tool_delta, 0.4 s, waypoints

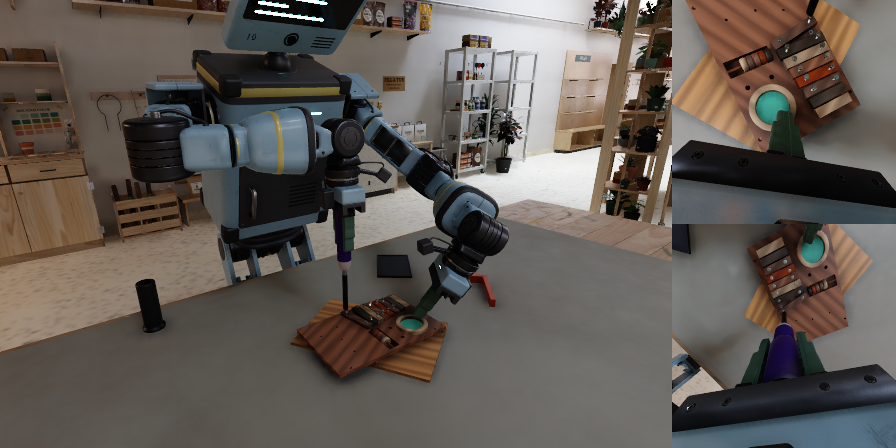R 8 275 719, 0 100 0, 37 0 -93, 34. L 163 428 693, -53 84 6, 12 0 99, 0. Base. Camera 472, -1 31 95, 100 3 0

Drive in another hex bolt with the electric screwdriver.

R503499503500500500486 L495502508499499499501 B500500500
